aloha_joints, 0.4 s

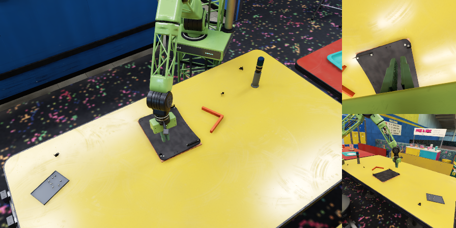R joints -8 46 99 11 28 -50, 908 140 863, 10 11 -99, 74 -67 0, 10. Torso joints 630. Base. Camera 1681 504 1971, -62 -27 -73, -36 93 -3
[-0.138, 0.808, 1.727, 0.200, 0.494, -0.868, 0.10, 0.630, 0.000, 0.000, 0.000]

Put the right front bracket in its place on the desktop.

[-0.138, 0.808, 1.727, 0.199, 0.495, -0.867, 0.10, 0.630, 0.089, -0.067, -0.038]
